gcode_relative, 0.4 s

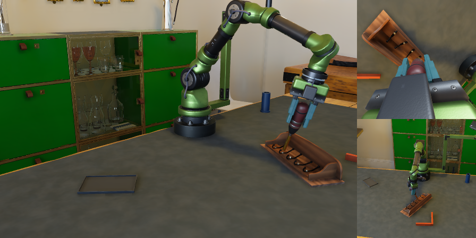R 449 -23 148, -20 -12 -97, -84 -50 23, 38. Camera 920 -933 443, -71 65 -29, 68 74 0

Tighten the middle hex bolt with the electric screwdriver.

G91 G1 X-6.7 Y4.0 Z18.7 A-7.1 B-12.3 C0.8 S0.1
